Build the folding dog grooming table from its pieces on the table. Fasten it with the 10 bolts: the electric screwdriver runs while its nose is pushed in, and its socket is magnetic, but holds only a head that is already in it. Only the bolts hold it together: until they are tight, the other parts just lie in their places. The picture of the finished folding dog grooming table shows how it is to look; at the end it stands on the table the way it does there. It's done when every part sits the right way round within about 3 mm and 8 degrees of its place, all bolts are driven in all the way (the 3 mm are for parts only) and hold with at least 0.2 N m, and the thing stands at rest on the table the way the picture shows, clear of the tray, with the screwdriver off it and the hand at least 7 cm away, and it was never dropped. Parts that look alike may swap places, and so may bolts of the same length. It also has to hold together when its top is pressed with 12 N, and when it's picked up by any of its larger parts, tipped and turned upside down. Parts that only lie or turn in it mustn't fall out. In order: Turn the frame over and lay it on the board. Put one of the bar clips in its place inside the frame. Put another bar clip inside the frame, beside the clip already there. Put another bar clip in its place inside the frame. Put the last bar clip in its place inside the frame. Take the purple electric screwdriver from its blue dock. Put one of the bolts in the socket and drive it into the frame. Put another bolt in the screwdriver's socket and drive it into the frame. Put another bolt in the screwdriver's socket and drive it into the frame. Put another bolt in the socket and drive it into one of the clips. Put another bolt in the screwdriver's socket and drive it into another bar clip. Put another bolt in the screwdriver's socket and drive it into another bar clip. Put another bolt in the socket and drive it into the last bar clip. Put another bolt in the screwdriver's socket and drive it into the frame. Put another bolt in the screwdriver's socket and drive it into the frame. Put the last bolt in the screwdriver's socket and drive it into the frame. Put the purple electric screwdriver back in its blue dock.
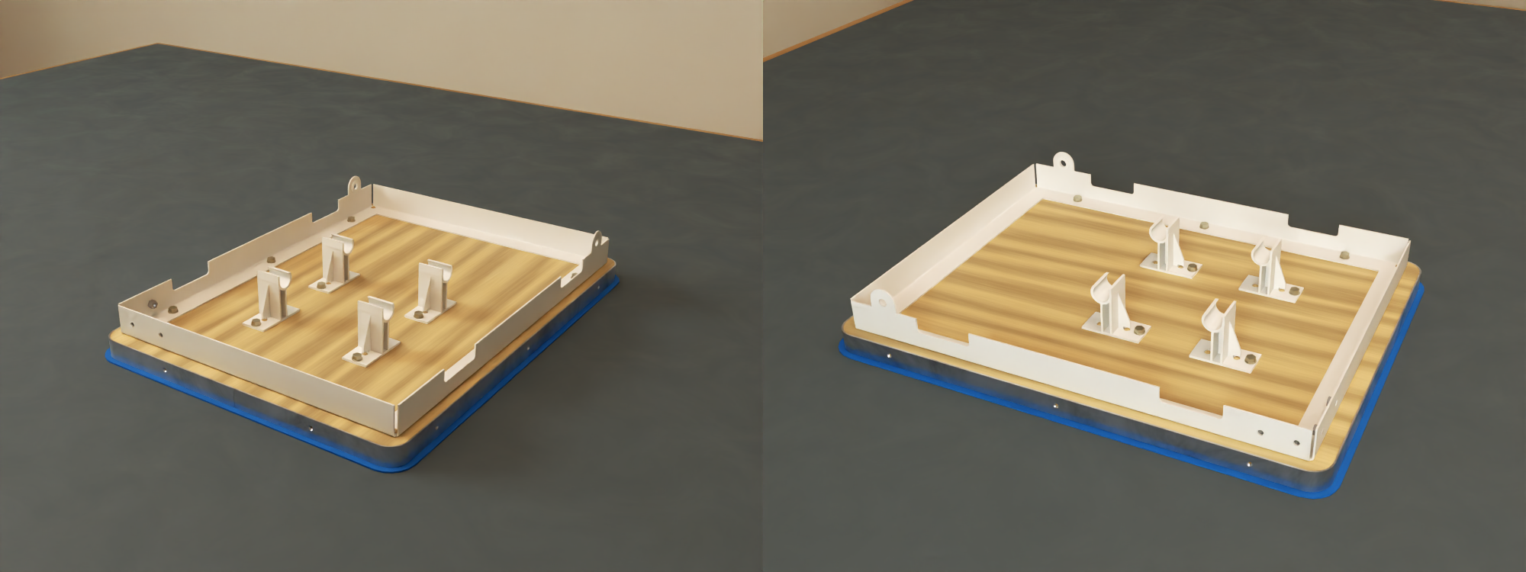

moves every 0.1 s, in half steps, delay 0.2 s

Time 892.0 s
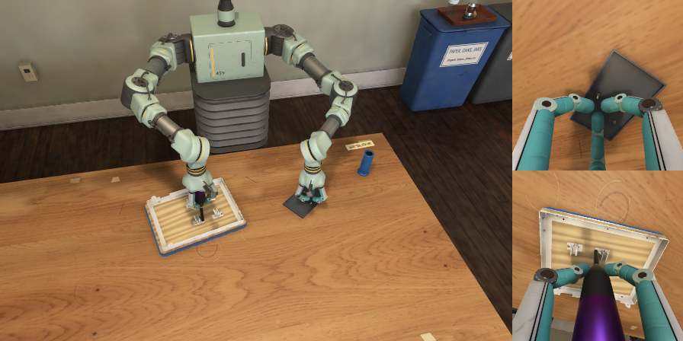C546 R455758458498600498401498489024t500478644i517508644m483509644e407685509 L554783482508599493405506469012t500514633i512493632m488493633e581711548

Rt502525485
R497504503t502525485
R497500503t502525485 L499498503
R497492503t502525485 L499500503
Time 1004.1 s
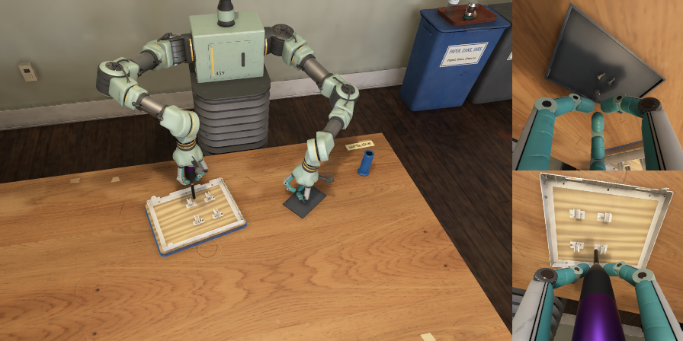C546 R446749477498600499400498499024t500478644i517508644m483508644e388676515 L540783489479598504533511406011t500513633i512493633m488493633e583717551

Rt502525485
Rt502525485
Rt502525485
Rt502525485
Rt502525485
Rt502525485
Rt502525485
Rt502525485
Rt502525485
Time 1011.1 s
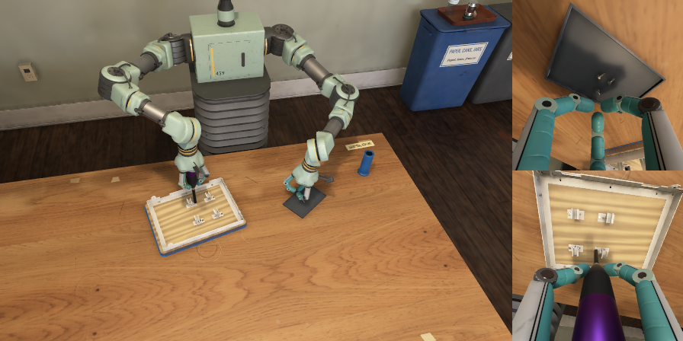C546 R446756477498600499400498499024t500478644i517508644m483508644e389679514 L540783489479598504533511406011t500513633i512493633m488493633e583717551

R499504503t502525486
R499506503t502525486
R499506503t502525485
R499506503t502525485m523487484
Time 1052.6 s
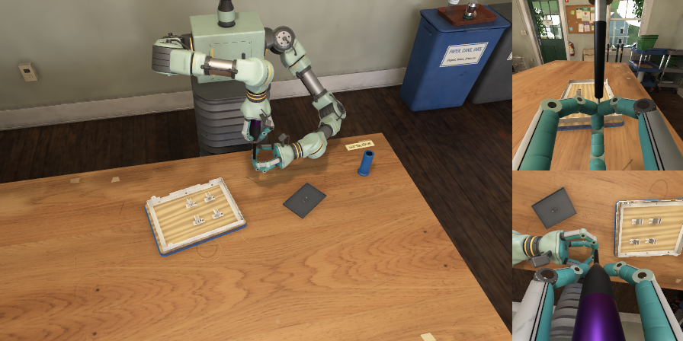C546 R500717497498600498401498514024t500478645i517508644m483508644e433658517 L499751496406507467468450580000t500508632i507496632m494496631e582758579

R498486505t502526485 L553502521
Rt502526485 L532502514
Rt502526485
Rt502526485
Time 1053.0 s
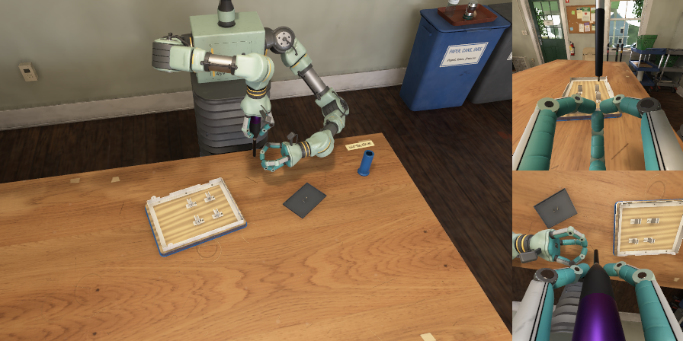C546 R500714497498600498401498514024t500478645i517508644m483508644e433656518 L508752499406507467468449580008t500513632i511494632m490494632e586757584

Rt502526485
Rt502526485
Rt502526485
Rt502526485
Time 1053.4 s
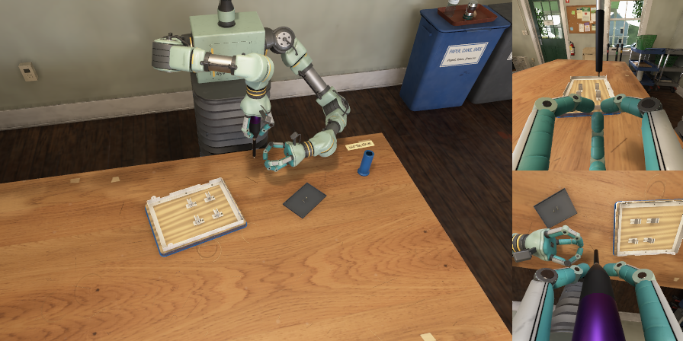C546 R500714497498600498401498514024t500478645i517508644m483508644e433656518 L510753499406507467468449580011t500513633i512493633m488493632e587757585

Rt502526485
Rt502526485
Rt502526485 B500501503
Rt502526485 B500507516
Rt502526485 B500514533
Rt502526485 B500520546
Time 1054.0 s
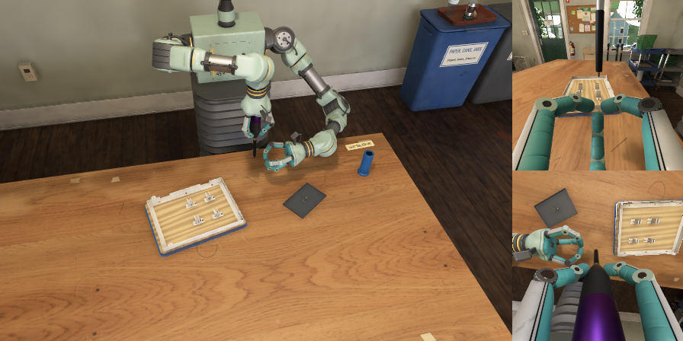C546 R501714497498600498401498513024t500478645i517508644m483508644e434656518 L510753500406507466467450580011t500513633i512493633m488493632e587757586

Rt502526485 B500520546
Rt502526485 B500516535
Rt502526485 B500508517
Rt502526485
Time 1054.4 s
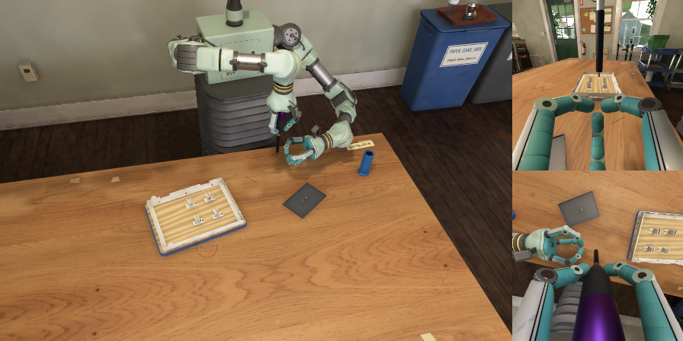C546 R523714503498600498400498501024t500478645i517508644m483508644e452656516 L533753507411507455458449575011t500513633i512493633m488493632e597757600

Rt502526484
Rt502526485
Rt502526485
Rt502526485 L509498505
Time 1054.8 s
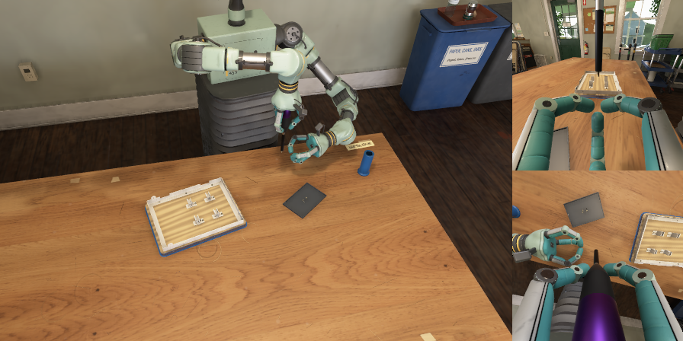C546 R524713504498600498400498500024t500478644i517508644m483508644e456656516 L533752508412507454457450575011t500513633i512493633m488493632e599757604

Rt502526485
Rt502526485
Rt502526485
Rt502526485
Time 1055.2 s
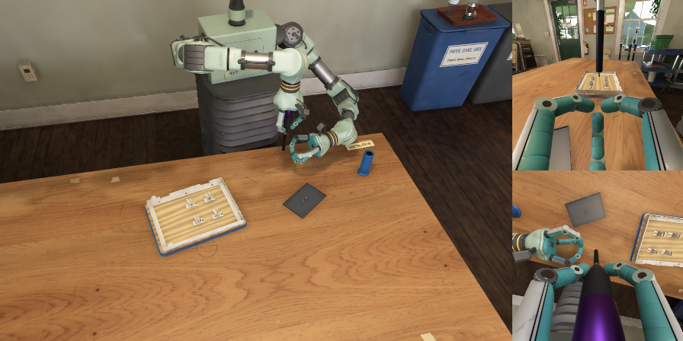C546 R526714504498600498400498499024t500478645i517508644m483508644e457656516 L535753508412507454457449575011t500513633i512493633m488493632e599757604

Rt502526485
Rt502526485
Rt502526485
Rt502526485
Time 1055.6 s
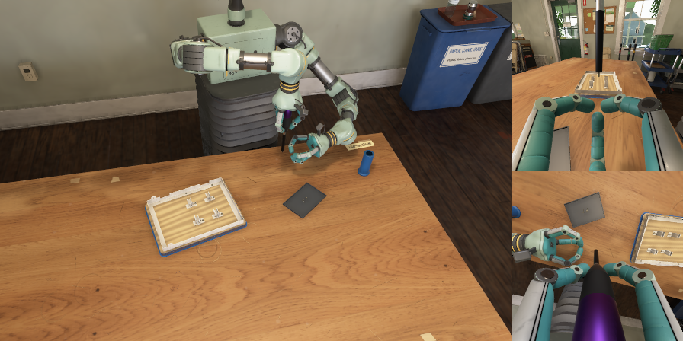C546 R525714504498600498400498500024t500478645i517508644m483508644e456656516 L535752508412507454457450575011t500513633i512493633m488493632e599757604

Rt502526485
Rt502526485
Rt502526485i469478473
Rt502526485
Rt502526485
Rt502526484
R493496499500502500500t502526484 L496498502502500499500
R488500492500510500500t502526484 L497498499509498500500
R479506481500522500500t502526485 L501498497521498502500
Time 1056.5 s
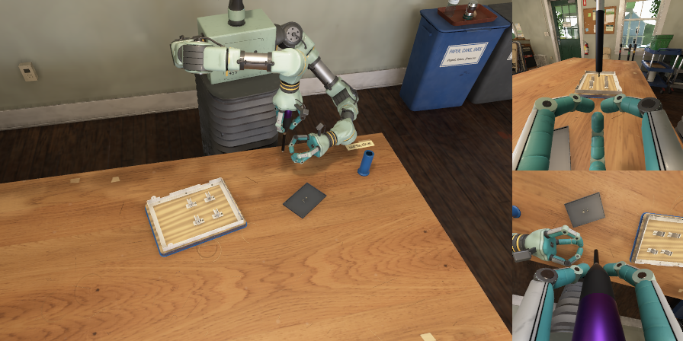C546 R525714504498600498400498499024t500478645i517508644m483508644e457656516 L535752508412507454457449575011t500513633i512493633m488493632e599757604

R465516465499538498500t502526485 L504500494537494505500
R449524448499556498500t502526484 L505504491556490508500
R432532429499574498500t502526484 L505506487575486511500
R421536419501586497500t502526485 L506506484584482513500
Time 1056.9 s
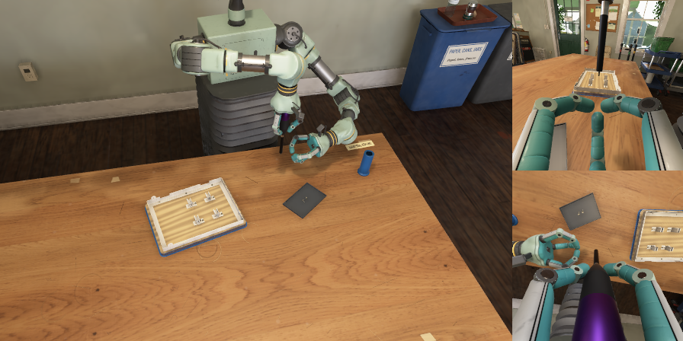C546 R523715501498600498401498511024t500478645i517508644m483508644e454657515 L535753508412510454457441568011t500513633i512493633m488493632e601755603

R414540413501592497500t502526485 L508506483591476513500
R413542411500594500500t502526484 L509508485591470513500
R413544411500596500500t502526484 L510508487591466513500
R415544411500596500500t502526485 L511508486589462513500
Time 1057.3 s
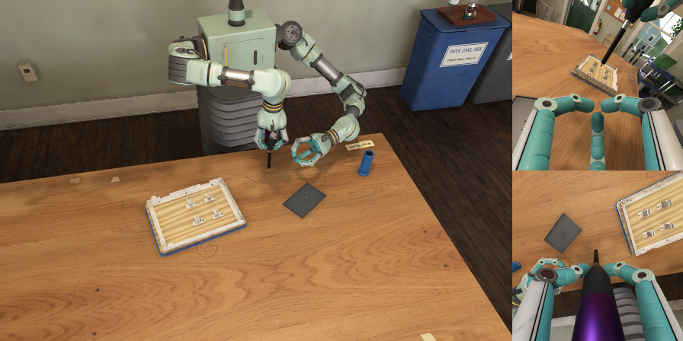C546 R511722487499600500417499555024t500478645i517508644m483508644e444663510 L537755505415526454458414529011t500513633i512493633m488493632e605747600

R415544411500596500500t502526485 L509508485589458513500
R416544413501594502500t502526485 L510506483586452512500
R417544416501590502500t502526484 L508506483584448511500
R426546426499582503500t502526484 L508506483579444511500
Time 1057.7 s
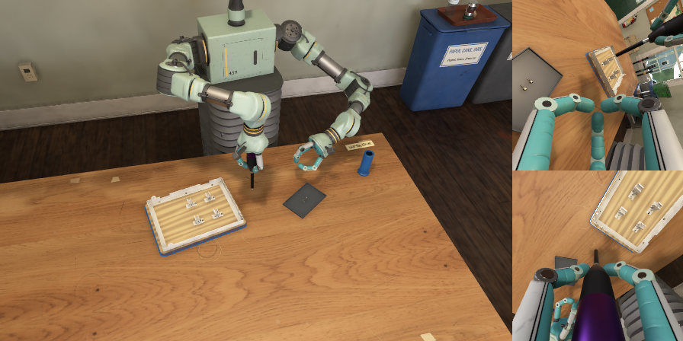C546 R496730471499600501461498592024t500478645i517508645m483508644e436670507 L539757502422544455466410472011t500513633i512493633m488493632e609738595

R440554443498564501500t502526485i469478472 L506506484577442512500
R459558461498544501500t502526485 L507506482575438511500
R479556483498522501500t502526485 L507508482574434509500
R494544496t502526485 L508510483569430509500
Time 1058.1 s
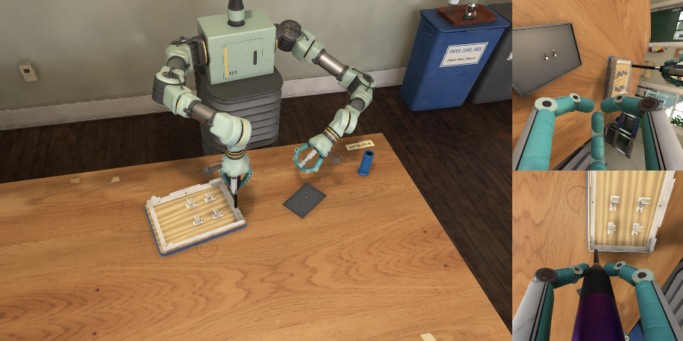C546 R484739457498600503510498599024t500478644i517508644m483508644e433678504 L541759499432560457489434426011t500514633i512493633m488493632e609731589

R499528503t502526485i469478473 L508508483567428508500
R499514503t502526485m523488485 L509508485562424508500
Rt502526484 L508506483559422505500
Rt502526485 L509508485554420505500
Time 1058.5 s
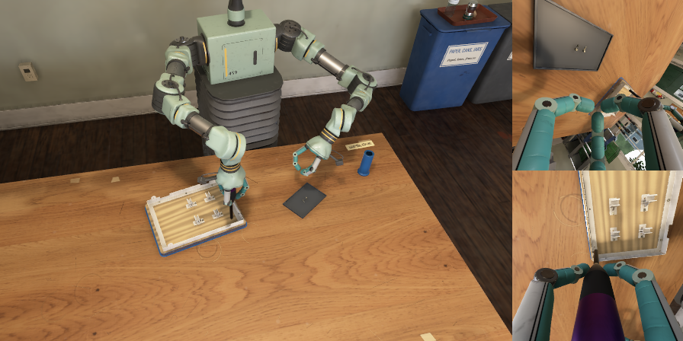C546 R481749454498600502520498598024t500478645i517508644m483508644e432684503 L543762495445574461527471408011t500513633i512493633m488493632e607725582

R499496503t502526485 L508508483552418503500
Rt502526485 L508510483549414502500
Rt502526485 L506510484544412500500
Rt502526485 L506512484539410500500
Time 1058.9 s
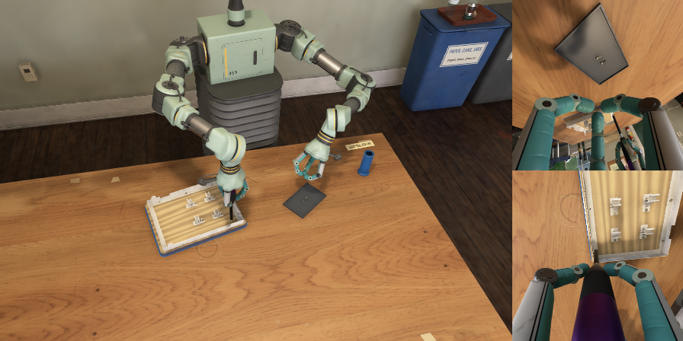C546 R481750454498600502520498598024t500478644i517508645m483509644e432684503 L545764492460585466568502426011t500513633i512493633m488493632e603721574

Rt502526485 L506512484534408498500
Rt502526485 L510516483531408497500
Rt502526485 L509520485527406497500
Rt502526485 L509526485522408495500
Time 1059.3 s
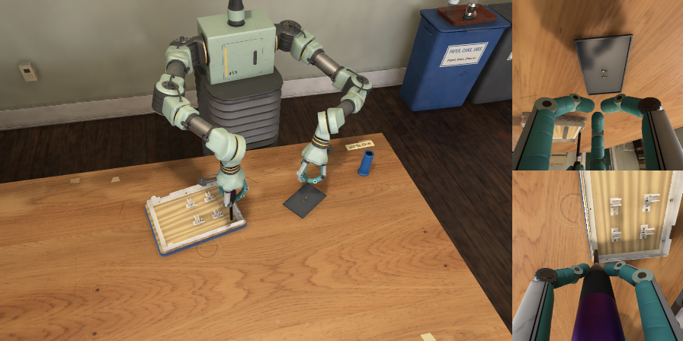C546 R481750454498600502519498598024t500478645i517508645m483509644e432684503 L547767489476593471595516474011t500514633i512493633m488493632e597719567

Rt502526485 L509536485517410495500
Rt502526485m522487485 L508544488512424493500
Rt502526485 L506550493508452494500
Rt502526484 L501548497
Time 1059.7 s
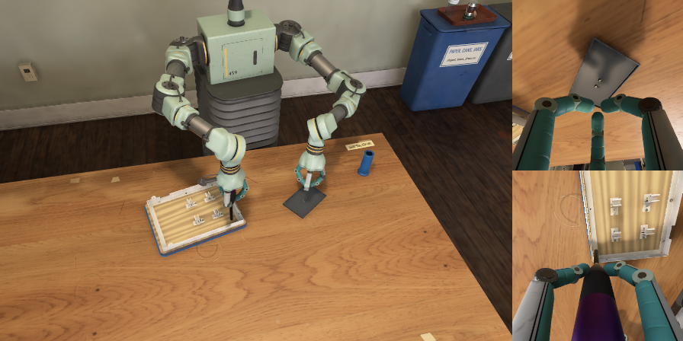C546 R481750454498600502519498598024t500478645i517508645m483509644e432684503 L549772486493597477594514530011t500514633i512493633m488493632e590719560

Rt502526485i469478472 L501536502
Rt502526485 L499522503498500501500
Rt502526484
Rt502526485 L499502503
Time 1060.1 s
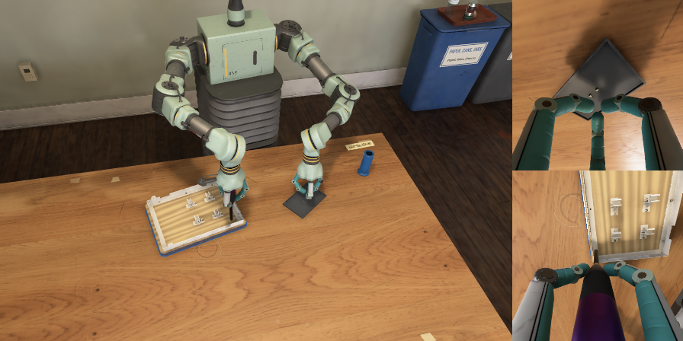C546 R481750454498600502519498598024t500478644i517508645m483508644e432684503 L550781485500598480586510550011t500514633i512493633m488493632e585723558

Rt502526485 L499500503500500500500
Rt502526485
Rt502526485 L500500504
Rt502526485
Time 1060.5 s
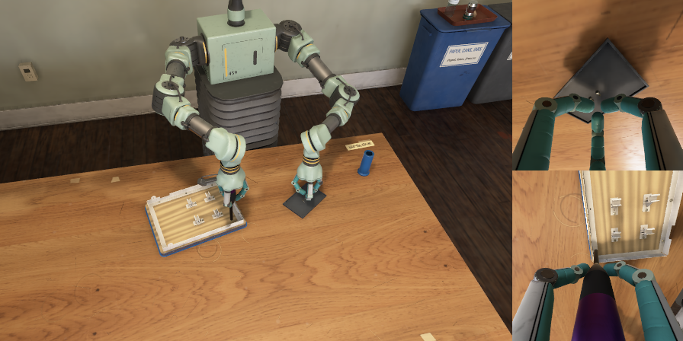C546 R481750454498600502519498598024t500478645i517508644m483508644e432684503 L550782485500598479586511550011t500514633i512493633m488493632e585724559

Rt502526485
Rt502526485
Rt502526485
Rt502526485
Rt502526485
Rt502526485
Rt502526485
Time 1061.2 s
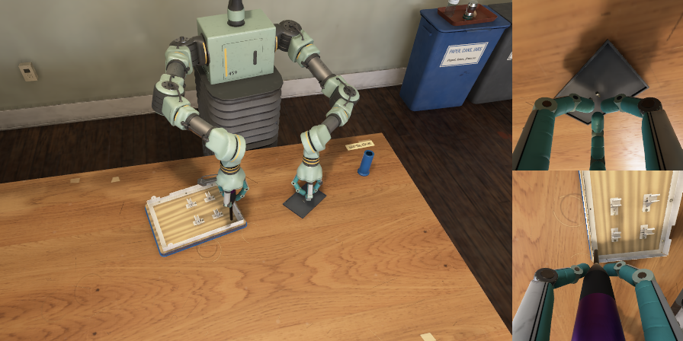C546 R481750454498600502519498598024t500478645i517508644m483508644e432684503 L550782485500598479586510550011t500514633i512493633m488493632e585724559

Rt502526485
Rt502526485
Rt502526485
Rt502526485 Le498488495
Rt502526485 Le500470491
Rt502526485 Le504454489
Rt502526485 Le503448488
Rt502526485 Le501448487
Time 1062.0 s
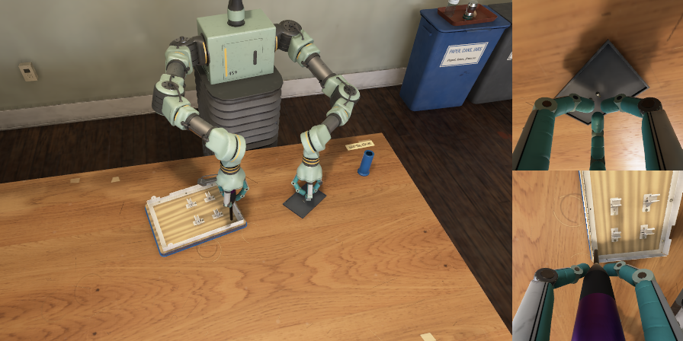C546 R481750454498600502519498598024t500478645i517508644m483508644e432684503 L550782485500598479586510550011t500514633i512493633m488493632e586722558

Rt502526485 Le498448486
Rt502526485 Le494446485
Rt502526485 Le492454486
Rt502526485
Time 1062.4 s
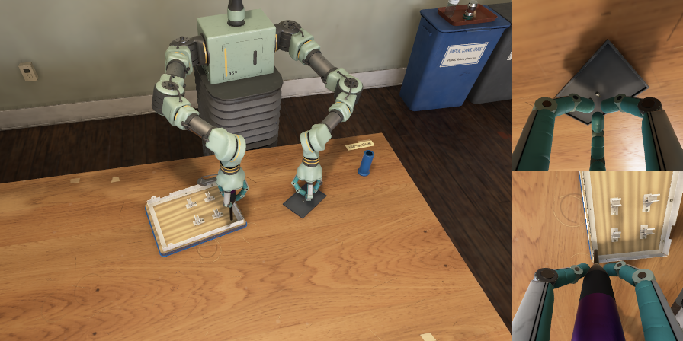C546 R481750454498600502519498598024t500478645i517508644m483508644e432684503 L550783485500598479586510550011t500514633i512493633m488493632e587713557

Rt502526484
Rt502526485
Rt502526485
Rt502526485
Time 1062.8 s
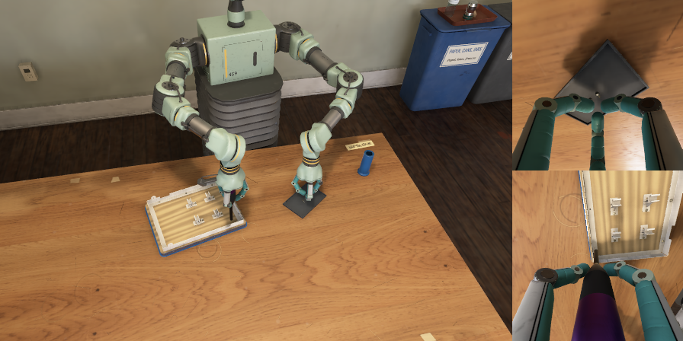C546 R481750454498600502519498598024t500478644i517508644m483508644e432685503 L550782485500598479586510550011t500514633i512493633m488493632e587707555

Rt502526485
Rt502526484
Rt502526484
Rt502526485
Rt502526485
Rt502526485
Rt502526484
Rt502526484
Rt502526485
Rt502526485
Rt502526485
Rt502526484
Rt502526484
Rt502526485
Rt502526485
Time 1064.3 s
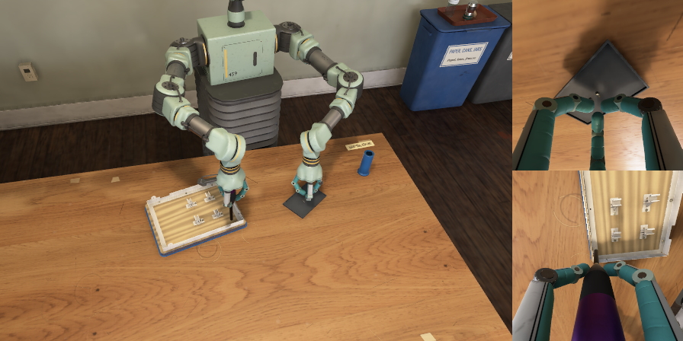C546 R481750454498600502519498598024t500478644i517508644m483508644e432685503 L550782485500598479586510550011t500514633i512493633m488493632e587707555

Rt502526485
Rt502526484
Rt502526484
Rt502526485
Rt502526485
Rt502526485
Rt502526484
Rt502526484
Rt502526485
Rt502526485
Rt502526485
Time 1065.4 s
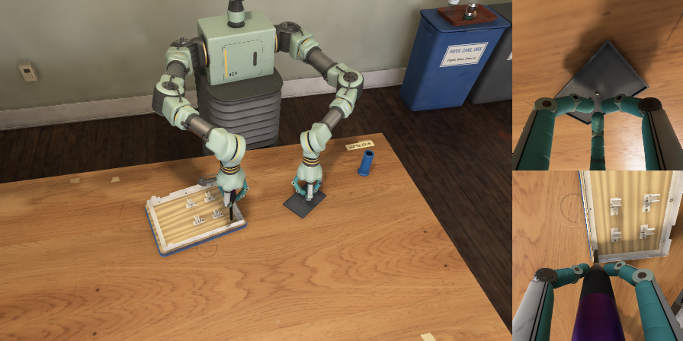C546 R481750454498600502519498598024t500478644i517508644m483508644e432685503 L550782485500598479586510550011t500514633i512493633m488493632e587707555

Rt502526484
Rt502526484
Rt502526484
Rt502526485
Rt502526485
Rt502526485
Rt502526485
Rt502526485
Rt502526484
Rt502526484
Rt502526485
Rt502526485
Rt502526485
Rt502526484
Rt502526484
Rt502526485
Rt502526485
Rt502526485
Rt502526484
Rt502526484
Rt502526485
Rt502526485
Rt502526485
Rt502526484
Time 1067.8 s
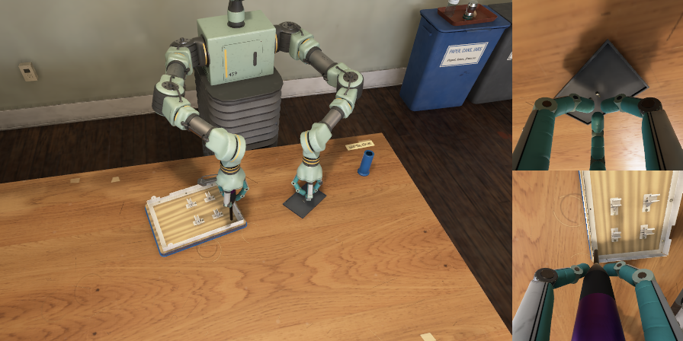C546 R481750454498600502519498598024t500478644i517508644m483508644e432685503 L550782485500598479586510550011t500514633i512493633m488493632e587707555

Rt502526484
Rt502526485i469479472
Rt502526485
Rt502526485
Rt502526485
Rt502526485
Rt502526485
Rt502526485
Rt502526485
Rt502526485
Rt502526485
Rt502526485
Rt502526485
Rt502526485
Rt502526485
Rt502526485
Rt502526485
Rt502526485
Rt502526485
Rt502526485
Rt502526485
Rt502526485
Rt502526485
Rt502526485
Rt502526485
Rt502526485
Rt502526485
Rt502526485
Rt502526485
Rt502526485
Rt502526485
Rt502526485
Rt502526485
Rt502526485
Rt502526485
Rt502526485
Rt502526485
Rt502526485
Rt502526485
Rt502526485i469478472
Rt502526485
Rt502526484
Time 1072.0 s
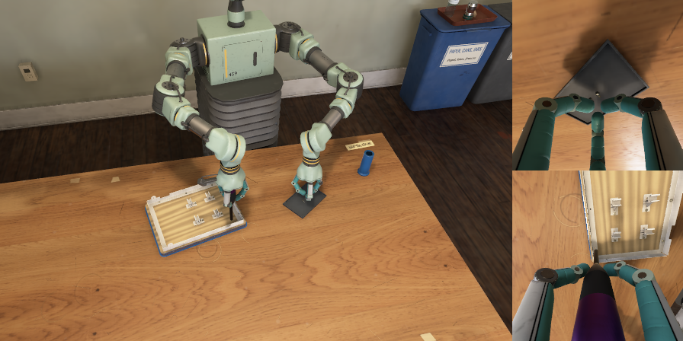C546 R481750454498600502519498598024t500478644i517508644m483508644e432685503 L550782485500598479586510550011t500514633i512493633m488493632e587707555

Rt502526484
Rt502526485
Rt502526485
Rt502526485
Rt502526484
Rt502526484
